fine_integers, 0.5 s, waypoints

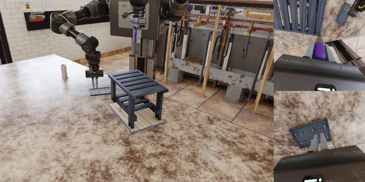R 412 -151 44, 0 0 -100, 55 -83 0, 9. L 406 129 377, 1 -1 -100, -71 -71 0, 32. Base. Camera 1478 518 624, -85 -30 -44, -35 94 3
41156,-15066,4422,-30049,-9054,-17,863,40628,12910,37718,28965,-12010,188,3249,0,0,0

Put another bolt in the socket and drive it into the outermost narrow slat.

41201,-15063,4392,-30052,-9053,-20,932,40493,12775,37206,28945,-12038,89,0,-1,0,-1
